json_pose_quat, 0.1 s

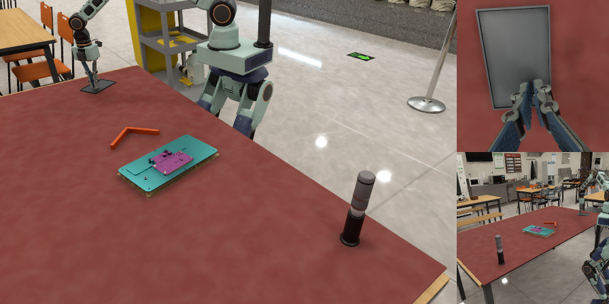R 439 -447 31, -1 3 -100, -48 88 3, 6. Base. Camera 1185 1017 671, -63 -54 -56, -65 76 -1
{"arm": {"position": [0.439, -0.447, 0.031], "rotation": [0.003, 0.247, -0.969, -0.015], "gripper": 0.006}, "base": [0.000, 0.000, 0.000]}

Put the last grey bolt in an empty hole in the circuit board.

{"arm": {"position": [0.437, -0.447, 0.031], "rotation": [0.003, 0.200, -0.980, -0.017], "gripper": 0.000}}
